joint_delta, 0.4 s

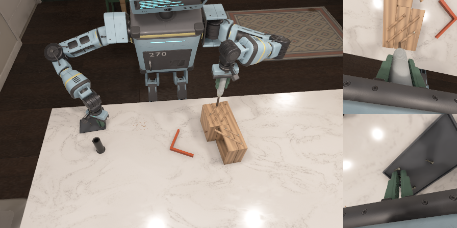R joints 58 79 -67 119 -114 68 68, 341 -404 15, 1 0 -100, -43 -91 0, 6. L joints 113 57 -70 128 -77 106 -107, 375 242 310, 1 0 -100, 1 -100 0, 32. Torso joints 440. Base. Camera 1159 -60 1166, -60 4 -80, 8 100 -1

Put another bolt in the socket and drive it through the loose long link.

R500499500499499501500501 L495502497503493496497469 B500500500
